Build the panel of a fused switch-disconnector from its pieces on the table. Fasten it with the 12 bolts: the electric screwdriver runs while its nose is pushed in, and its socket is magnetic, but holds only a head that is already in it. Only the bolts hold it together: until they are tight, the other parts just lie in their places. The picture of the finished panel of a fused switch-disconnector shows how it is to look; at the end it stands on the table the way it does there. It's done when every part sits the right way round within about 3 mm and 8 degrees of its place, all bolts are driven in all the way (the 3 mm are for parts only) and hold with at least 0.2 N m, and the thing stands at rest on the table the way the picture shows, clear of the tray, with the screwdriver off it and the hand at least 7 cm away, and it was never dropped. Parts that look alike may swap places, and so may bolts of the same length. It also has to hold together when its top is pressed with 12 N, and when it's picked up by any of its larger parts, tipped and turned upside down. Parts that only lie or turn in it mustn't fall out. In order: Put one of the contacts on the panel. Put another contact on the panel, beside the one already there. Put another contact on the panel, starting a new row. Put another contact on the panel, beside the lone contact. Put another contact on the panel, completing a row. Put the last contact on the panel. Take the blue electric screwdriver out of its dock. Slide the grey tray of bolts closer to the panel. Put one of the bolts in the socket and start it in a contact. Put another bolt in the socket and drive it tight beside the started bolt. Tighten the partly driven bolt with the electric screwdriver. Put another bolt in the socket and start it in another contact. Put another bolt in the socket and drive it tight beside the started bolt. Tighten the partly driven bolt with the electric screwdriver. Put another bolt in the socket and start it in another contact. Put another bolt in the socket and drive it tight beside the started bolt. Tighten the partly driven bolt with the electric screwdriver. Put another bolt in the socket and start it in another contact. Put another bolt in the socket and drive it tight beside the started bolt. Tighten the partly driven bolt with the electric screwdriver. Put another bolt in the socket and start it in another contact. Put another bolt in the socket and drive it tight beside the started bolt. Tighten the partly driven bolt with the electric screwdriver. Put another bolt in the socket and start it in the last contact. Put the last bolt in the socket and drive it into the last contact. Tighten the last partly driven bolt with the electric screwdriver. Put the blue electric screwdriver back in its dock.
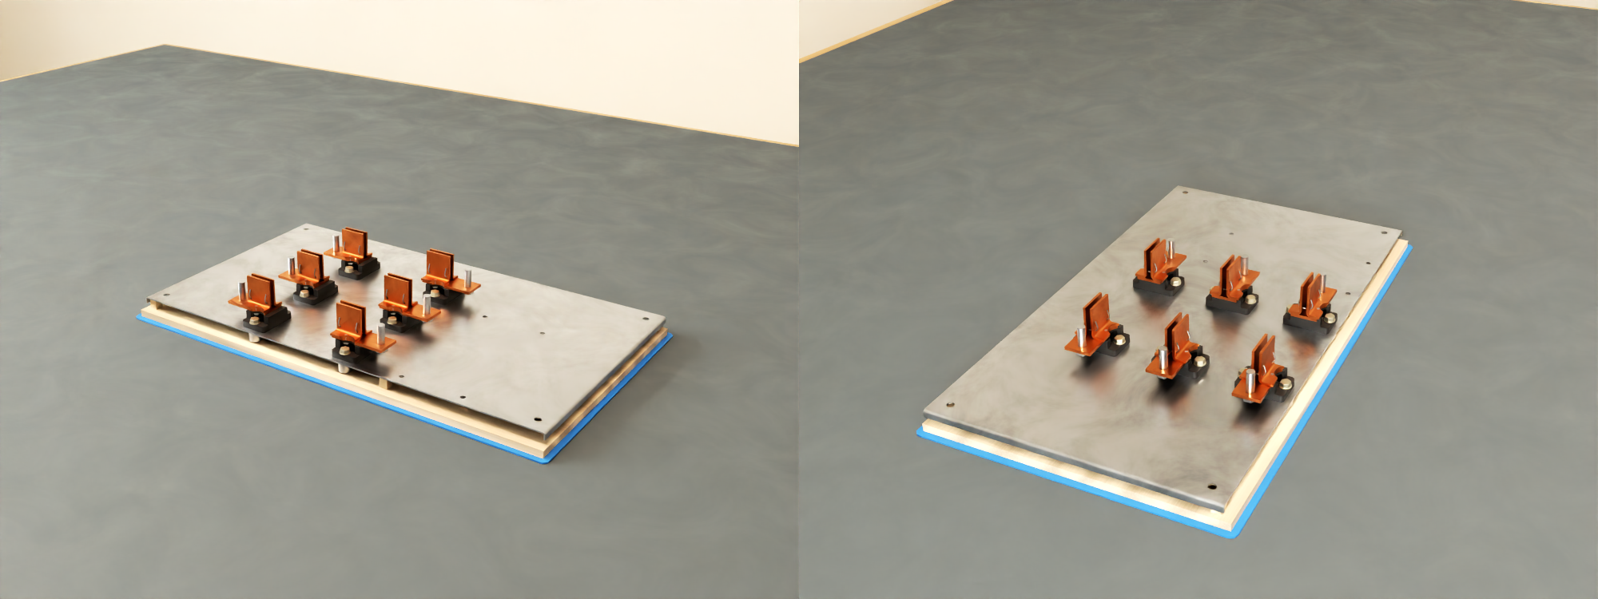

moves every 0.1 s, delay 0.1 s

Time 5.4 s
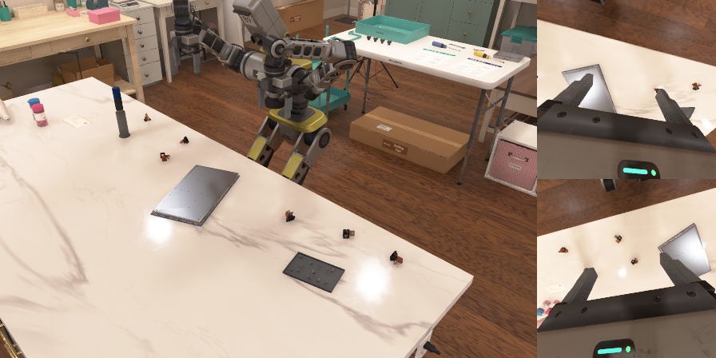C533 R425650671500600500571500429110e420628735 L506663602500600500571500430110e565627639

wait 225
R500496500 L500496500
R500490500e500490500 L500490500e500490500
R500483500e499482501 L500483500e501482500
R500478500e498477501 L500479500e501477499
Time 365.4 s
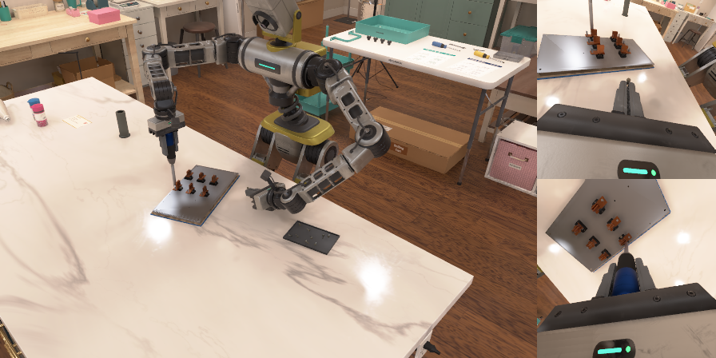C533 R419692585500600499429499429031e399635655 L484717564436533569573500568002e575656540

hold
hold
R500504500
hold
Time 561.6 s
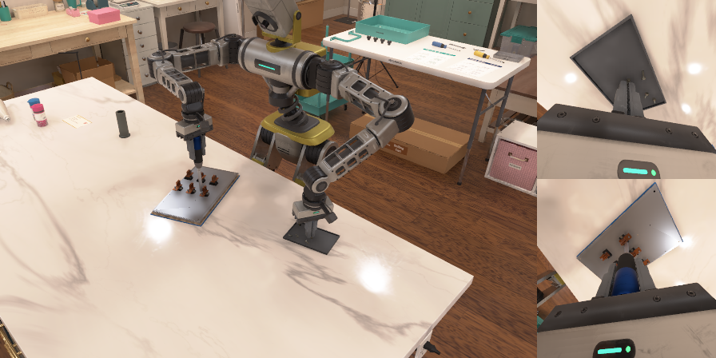C533 R443690576501600499429500430031e408636640 L533730524497599510405500470001e590638544

R500499501
hold
R499500500
R500501499
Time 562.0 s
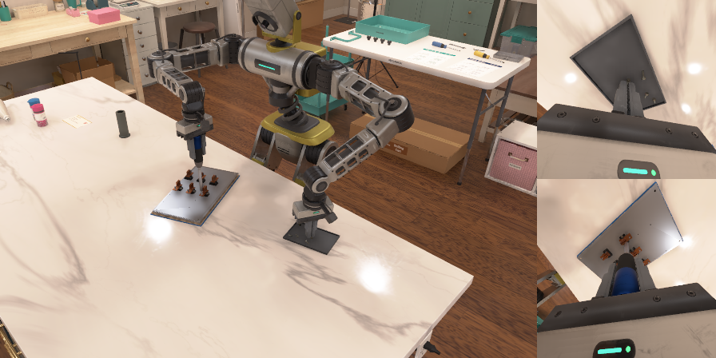C533 R443690577501600499429500429031e407636640 L533730524497599510405500470001e590638544

hold
R500501500
hold
hold
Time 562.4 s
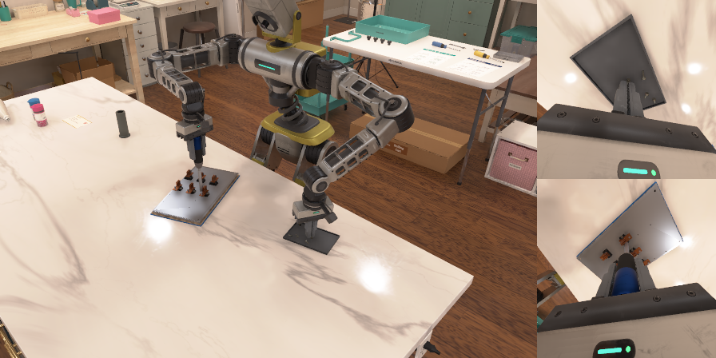C533 R443691577501600499429500429031e407636640 L533730524497599510405500470001e590638544

hold
hold
hold
hold
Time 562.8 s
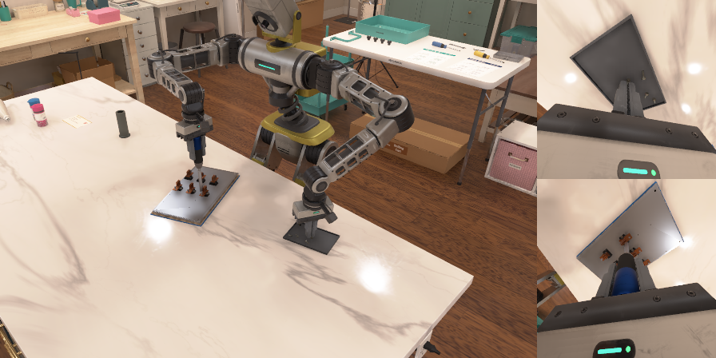C533 R443691577501600499429500429031e407636641 L533730524497599510405500470001e590638544

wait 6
L501496499
R500500500 L500490500500502501500
R501500500 L493486505502510506500
L486486511503519512500
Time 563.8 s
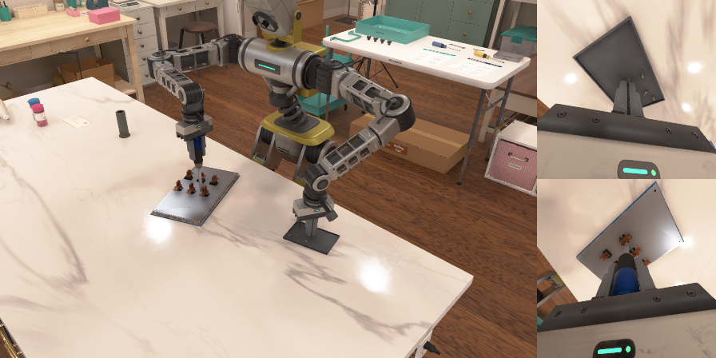C533 R443691577501600499429500430031e407636641 L532728524496599510404499472001e591638545

R501500501 L481491514504526516500
R500500501 L479497517505530519500
R498500500 L478499518505532520500
R498500498 L479497518504532521500
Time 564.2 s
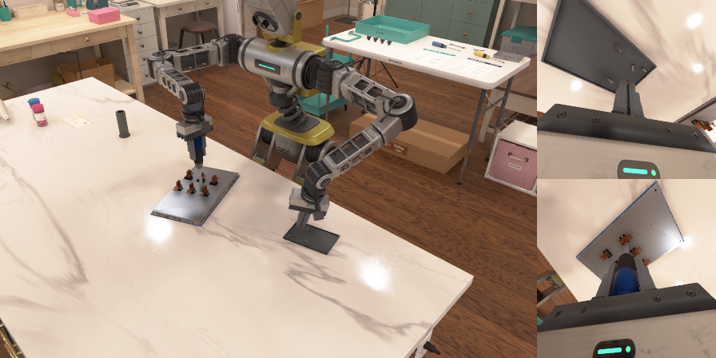C533 R443691577501600499429500429031e407637641 L524725530478595521404475510001e593638546

R500500498 L479497519503531522500
R502500498 L479498520501531524500
R502499500 L480498519499530526500
R502500501 L481497518498528527500
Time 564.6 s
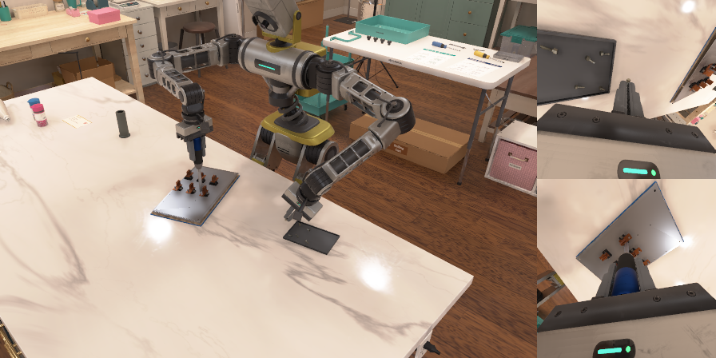C533 R443691576501600499429500430031e408637640 L515723538461584538431446549001e592640545

R500500502 L480497518497527528500
R498500501 L480497518496525529500
R498500500 L480496517495523530500
R500501499 L480495517493522532500
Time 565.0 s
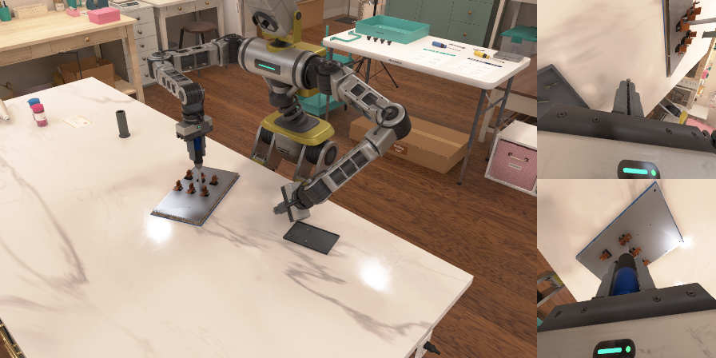C533 R443691577501600498429500429031e407637641 L506722546447567552481431570001e589644544

L480495516492521533500
L480494516491519533500
L480494516491516534500
L480495516490514535500e488518499
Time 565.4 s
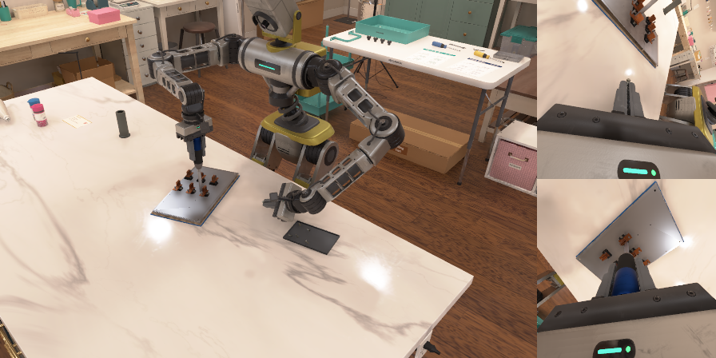C533 R443691577501600499429500430031e407637640 L497720553436546562534444576001e585650543

L480495516490513535500
L480495517490512535500
L482496517491510531500
L484498515493508525500
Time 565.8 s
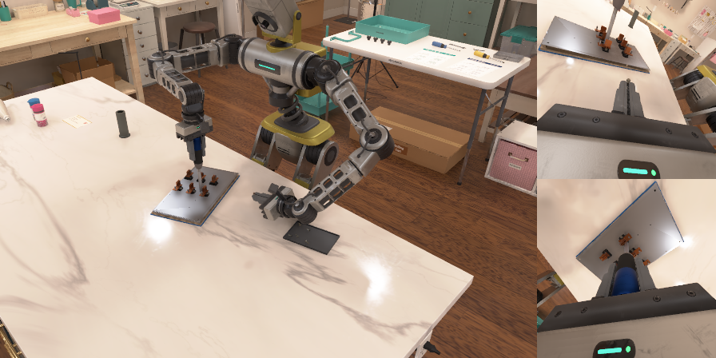C533 R443691577501600499429500430031e407637640 L488718560431521570567482572001e579660543

L488499512495505515500
L492500510498502506500
hold
L499500502
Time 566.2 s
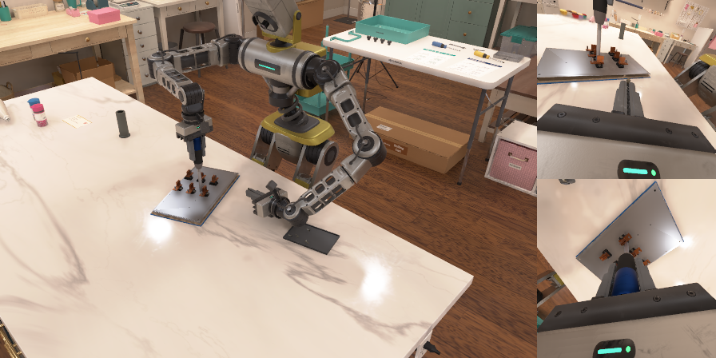C533 R443691577501600499429500430031e407637640 L484717565433512573573500568001e575666544

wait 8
R500502501
R500503501
R500504501
R500504500
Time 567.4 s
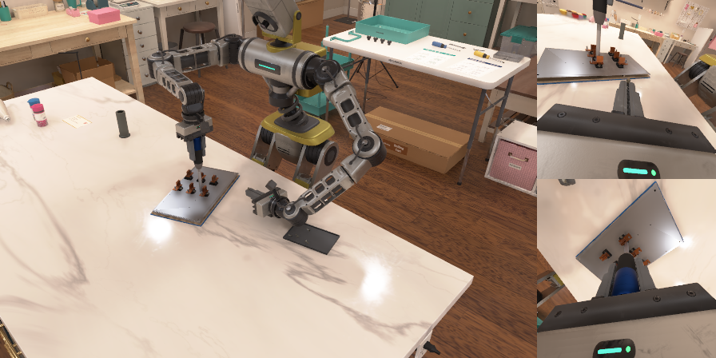C533 R443692577501600498429500429031e407637641 L484717565433513573573500568001e575666544

hold
hold
hold
R500503500
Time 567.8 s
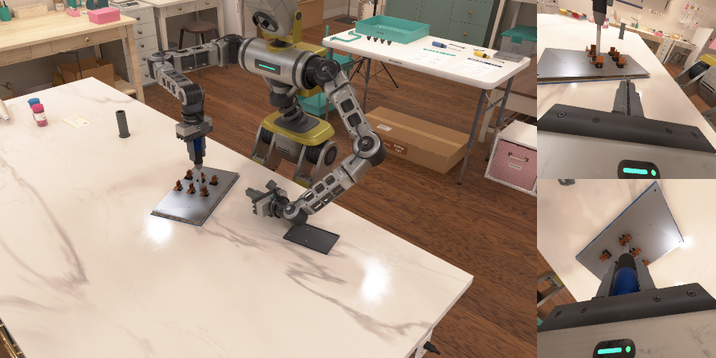C533 R443692577501600498429500429031e407637641 L484717565433513573573500568001e575666544

hold
R501503499
hold
hold
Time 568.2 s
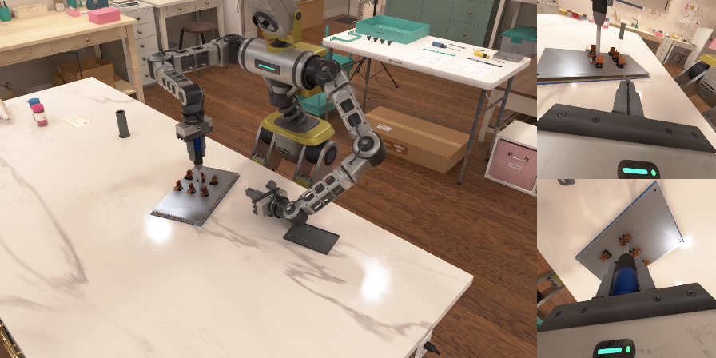C533 R443692577501600499429500430031e407637640 L484717565433513573573500568001e575666544

R500503500
hold
hold
hold
